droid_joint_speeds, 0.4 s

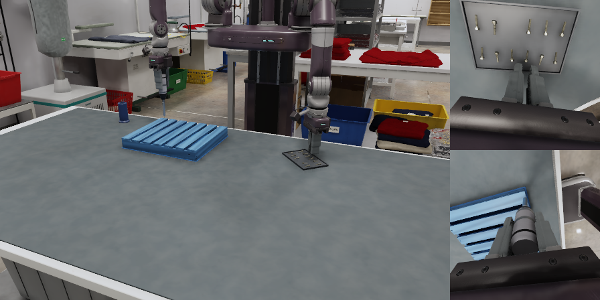R joints 31 30 36 113 9 1 -125, 303 -332 183, 0 0 -100, -100 9 0, 33. L joints 22 57 48 67 0 8 104, 383 318 31, 0 0 -100, -81 -59 0, 12. Torso joints 842. Base. Camera 1628 515 532, -85 -36 -38, -39 92 0

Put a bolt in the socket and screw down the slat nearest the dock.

[0.03, 0.00, 0.02, -0.03, 0.00, 0.01, -0.02, 1.00, 0.00, 0.00, 0.00, 0.00, 0.00, 0.00, 0.00, 0.87, 0.000, 0.000, 0.000, 0.000]
